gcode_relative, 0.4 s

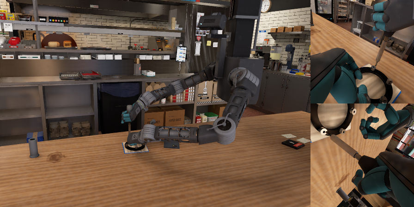R 716 111 171, 96 -3 -26, -8 92 -39, 0, tips 37 65 102, 20 36 71, 5 37 70, -9 34 66. L 601 194 58, -18 -68 -71, -97 25 0, 6, tips 18 -32 106, 18 -62 108, 6 -43 74, -10 -40 66. Base. Camera 564 1396 623, -5 -96 -27, -100 4 3

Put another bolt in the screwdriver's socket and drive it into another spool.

T1 G91 G1 X3.0 Y0.6 Z-4.5
T2 G91 G1 X0.0 Y0.0 Z0.0 A0.0 B0.0 C0.0 S5.8
